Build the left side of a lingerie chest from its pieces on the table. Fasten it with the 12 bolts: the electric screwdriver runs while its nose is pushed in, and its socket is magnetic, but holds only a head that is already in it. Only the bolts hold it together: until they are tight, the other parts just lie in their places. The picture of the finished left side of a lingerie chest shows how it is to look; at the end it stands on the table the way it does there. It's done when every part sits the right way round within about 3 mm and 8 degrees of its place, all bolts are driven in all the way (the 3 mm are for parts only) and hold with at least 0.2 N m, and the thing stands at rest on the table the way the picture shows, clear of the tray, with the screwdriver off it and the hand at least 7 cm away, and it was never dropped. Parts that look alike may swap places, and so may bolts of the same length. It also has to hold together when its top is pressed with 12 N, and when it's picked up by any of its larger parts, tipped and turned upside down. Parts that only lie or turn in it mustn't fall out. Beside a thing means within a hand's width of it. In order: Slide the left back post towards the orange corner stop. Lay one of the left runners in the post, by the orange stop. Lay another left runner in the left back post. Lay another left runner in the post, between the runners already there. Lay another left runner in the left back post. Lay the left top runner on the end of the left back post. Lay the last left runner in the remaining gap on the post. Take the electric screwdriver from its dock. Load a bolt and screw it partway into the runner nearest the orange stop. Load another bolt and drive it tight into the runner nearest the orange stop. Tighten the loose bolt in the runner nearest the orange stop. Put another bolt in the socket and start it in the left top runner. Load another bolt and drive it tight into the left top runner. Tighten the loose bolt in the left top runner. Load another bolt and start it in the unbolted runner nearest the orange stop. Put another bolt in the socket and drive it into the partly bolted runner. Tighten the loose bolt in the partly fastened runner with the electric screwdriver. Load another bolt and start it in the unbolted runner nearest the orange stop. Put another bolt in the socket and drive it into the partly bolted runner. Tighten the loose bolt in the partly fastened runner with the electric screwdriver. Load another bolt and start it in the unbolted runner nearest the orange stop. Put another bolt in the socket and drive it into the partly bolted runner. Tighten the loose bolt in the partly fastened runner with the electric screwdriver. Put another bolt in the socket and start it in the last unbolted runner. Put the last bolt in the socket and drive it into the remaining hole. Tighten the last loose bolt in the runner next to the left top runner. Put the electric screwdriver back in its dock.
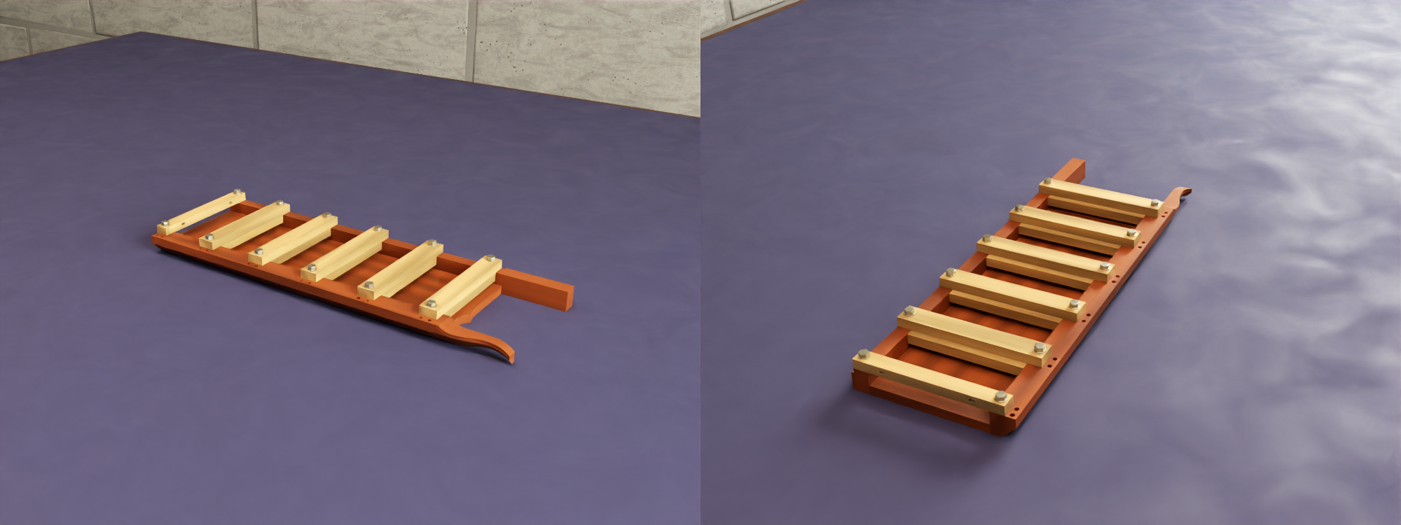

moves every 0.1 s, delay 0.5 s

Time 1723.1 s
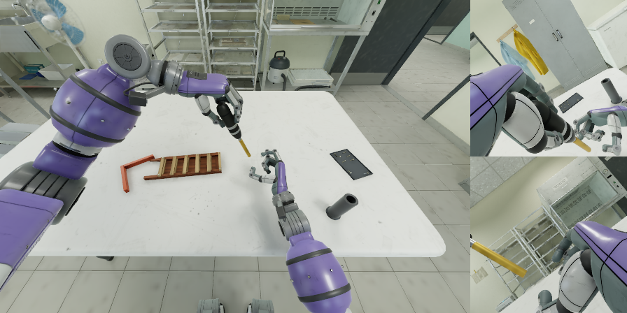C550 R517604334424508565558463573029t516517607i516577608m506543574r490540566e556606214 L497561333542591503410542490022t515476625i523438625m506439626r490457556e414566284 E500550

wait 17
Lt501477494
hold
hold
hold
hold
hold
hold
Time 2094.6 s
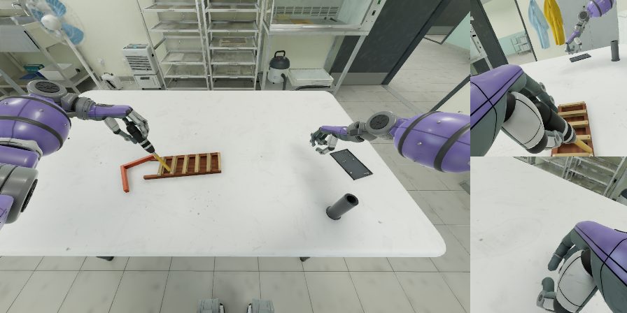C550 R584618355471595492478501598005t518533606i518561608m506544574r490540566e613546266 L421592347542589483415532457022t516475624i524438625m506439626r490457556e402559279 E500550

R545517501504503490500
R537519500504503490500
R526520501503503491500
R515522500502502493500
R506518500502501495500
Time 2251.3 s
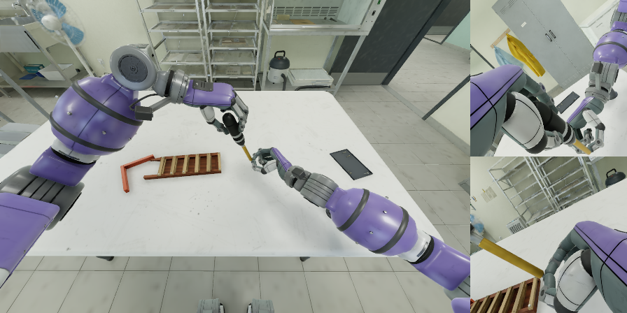C550 R514606335412542521520494598000t518538606i519550608m507543570r490541562e603582247 L499564328540591509409541497022t515476625i524438625m506439625r490457556e412567282 E500550

R500500500
hold
hold
hold
hold
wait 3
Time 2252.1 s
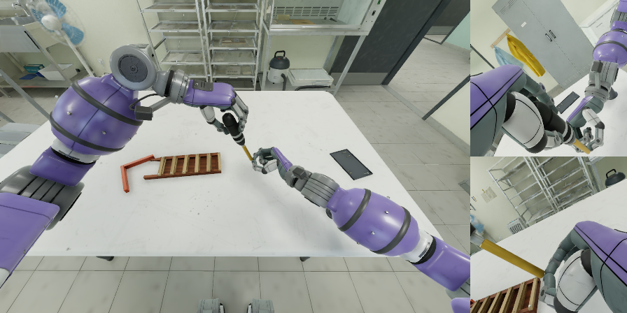C550 R514606334412542521520494598000t518538606i519550608m507543570r490541562e603581247 L499564329540591509409541497022t515476625i524438625m506439625r490457556e412567282 E500550

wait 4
R500500500501500501500
R500500500501500503500
R499500500502499505500
R498501500504497509500
R498503500505496512500
R499503501506496513500
R499502501506496513500
R499501501506497513500
R499501501505497511500
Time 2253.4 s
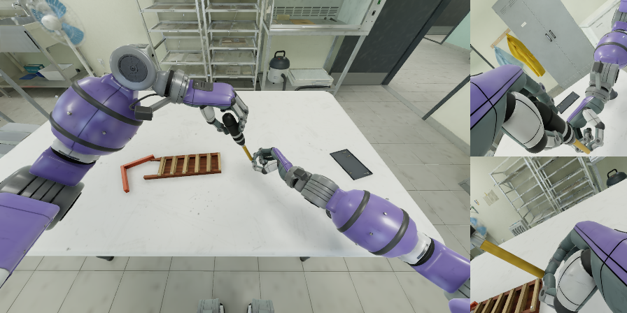C550 R513605334409537521519492598000t518538606i519550608m507543570r490541562e602583245 L499564329540591509409541497022t515476625i524438625m506439625r490457556e412567282 E500550

hold
hold
R499500500499500501500t500501500
hold
R500500500500500500500
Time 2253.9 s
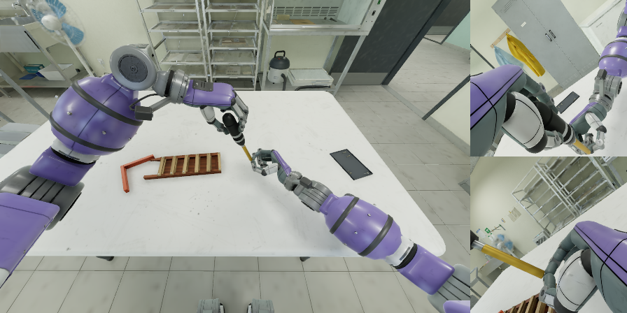C550 R512605335402513517515486598000t518538606i519550608m507543570r490541562e597588244 L499565329540591509409541497022t515476625i524438625m506439626r490457556e412567282 E500550

hold
hold
hold
hold
hold
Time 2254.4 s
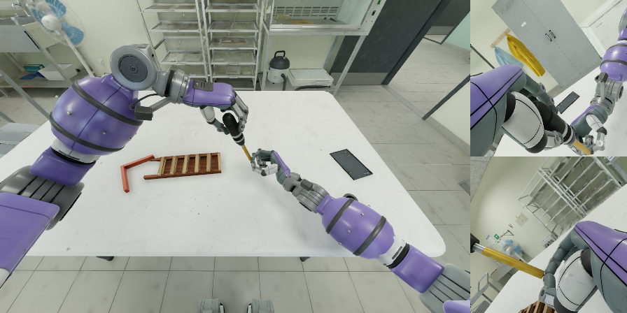C550 R512605335402510516514485598000t518538606i519550608m507543570r490541562e596588244 L499564329540591509409541497022t515476625i524438625m506439626r490457556e412567282 E500550

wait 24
Rt501502499
hold
hold
hold
hold
hold
hold
hold
hold
hold
hold
hold
hold
hold
hold
hold
hold
Lt502477493
hold
hold
hold
hold
hold
hold
hold
Rt500501500
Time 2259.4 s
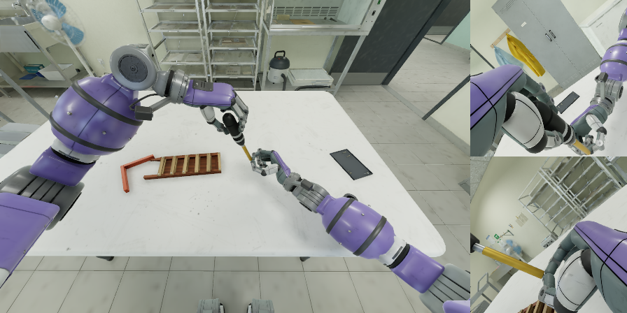C550 R512605335402510516514485598000t518538606i519550608m507543570r490541562e596588244 L499564329540591509409541497022t515475625i524438625m506439626r490457556e412567282 E500550

Ri500499500
Rt500499500i500501500 Lt501477493
hold
Rt500498500i500502500
Rt500497500i499503500
Rt500494500i499509500m500500501r500500501
Rt500494501i499509500m500500502r500500502
Rt500497500r500499503
Rm499500502
Ri500502500m499500502r500500502
Rt499494501i499506500 L500498500
Rm500500502
Rt499495500 L500498499
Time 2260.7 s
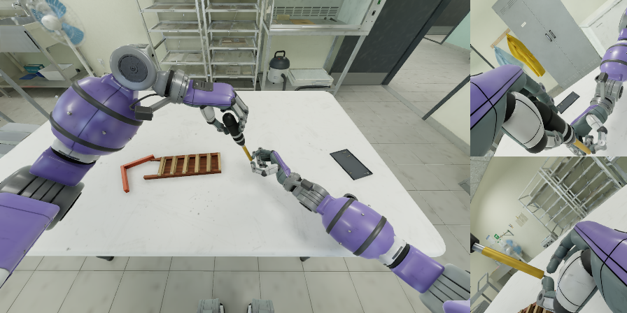C550 R512605335402510516514485598004t518532606i518559608m507543571r490541563e596588244 L499564329540591509409541497022t515475625i524438625m506439626r490457556e412567282 E500550

Rt500499499
hold
Ri500501500
R501499499t499494500i499506499 L499497500
R504499499t500497500i500501499 L498494500
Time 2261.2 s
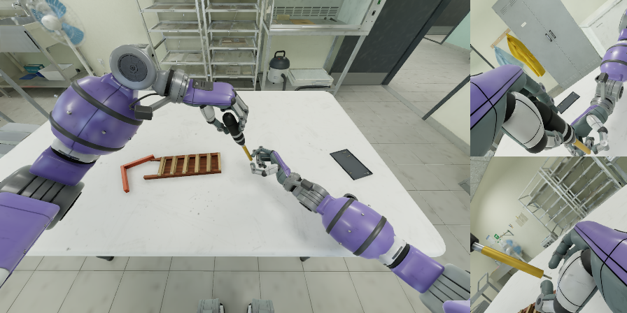C550 R512605335402510516514485598013t517527607i517566608m506543574r490540566e596588244 L499564329540591509409541497022t515475625i524438625m506439626r490457556e412567282 E500550

R507498498t499494500i499505499 L496491499
R510497498t499494500i499507500 L495490499
R501496503499500499500 L490495501
R488496511499499497500 L482502505500499500500
R472496519497498493500 L471508511499498500500
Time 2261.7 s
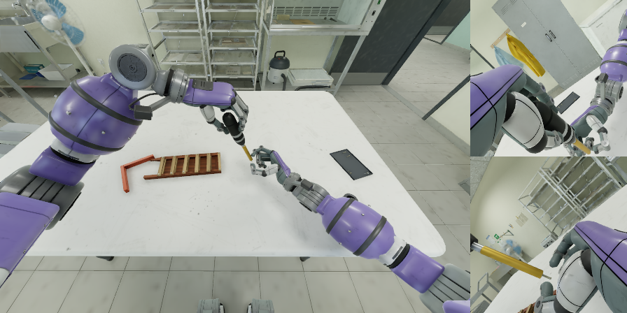C550 R512605335402510516514485598015t517526606i517569608m506543575r490540566e597588244 L499564328540591509409541497022t515475625i524438625m506439626r490457556e412567282 E500550

R464496526496498490500 L463510516499497500500
R460495529494497488500 L459511518499496500500
R458494529494497486500 L458512518498495499500
R458493529494497485500 L456511519498495499500
R457495529494497485500e476462559 L453510521498495500500
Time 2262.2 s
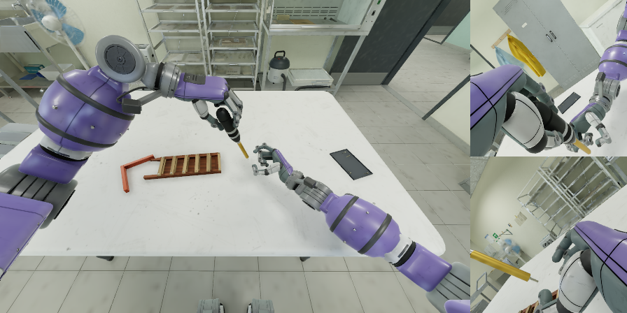C550 R511604337402513515513486598028t516517606i516577607m506543575r490540566e597586250 L493562330540591510409541496022t515475625i524438625m506439626r490457556e408566280 E500550

R462496526495497487500 L454508521499495500500
R467496522496498490500 L456509520499495500500
R474497516497499493500 L458510518498495499500
R480497513498499495500 L457509518498494499500e494492499
R488499509 L457511517498494500500
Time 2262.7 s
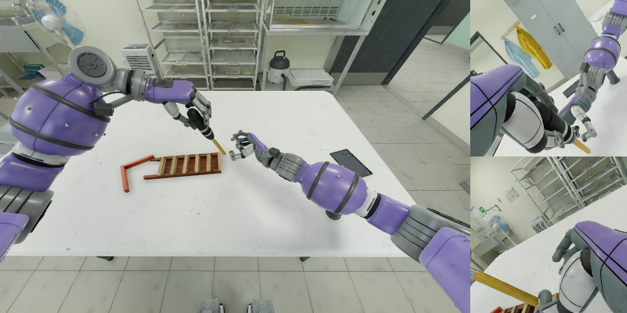C550 R490602351407535507505494600028t516517607i516578607m506543575r490540566e587574277 L472568339541591510410542488022t515475625i524438625m506439626r490457556e401565274 E500550

L458514516498494500500
L464519514498494500500
L471521512499494500500
L479523509499495500500
L486524506499496500500
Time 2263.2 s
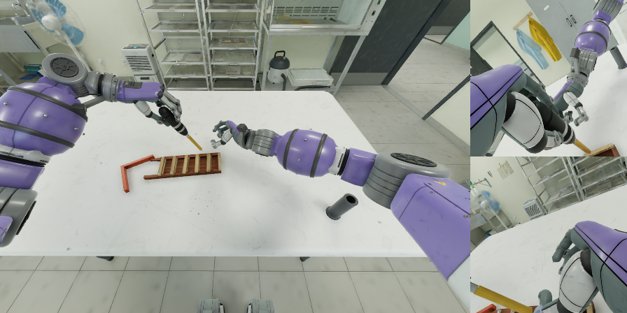C550 R476601361412548502502500600028t516517607i516578607m506543575r490540566e576563292 L449573349541591511412542478022t515475625i524438625m506439626r490457556e399562273 E500550

L494521503
L498516502
L500508501
L500503500m500511496
hold
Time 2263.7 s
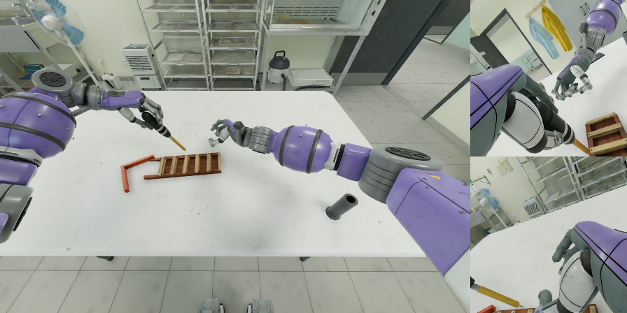C550 R476602361412548502502500600028t516517607i516578607m506543575r490540566e575563292 L433583355541591512415542469022t515475625i524438625m506439626r490457556e399562274 E500550

hold
Lm499512495
hold
hold
hold
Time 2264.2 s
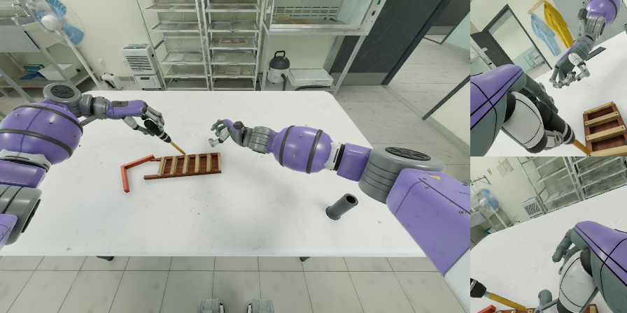C550 R476602361412548502502500600028t516517607i516578607m506543575r490540566e575563292 L432590356540591512415542467022t515475625i524438625m506438626r490457556e401564274 E500550

hold
hold
hold
hold
hold
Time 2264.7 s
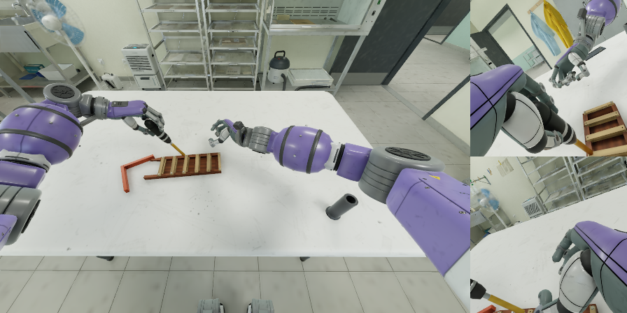C550 R476602361412548502502500600028t516517607i516578607m506543575r490540566e575563292 L432590356540591512415542467022t515475624i524438625m506438626r490457556e400564274 E500550

hold
Lt501478494
Lm500512494
hold
hold
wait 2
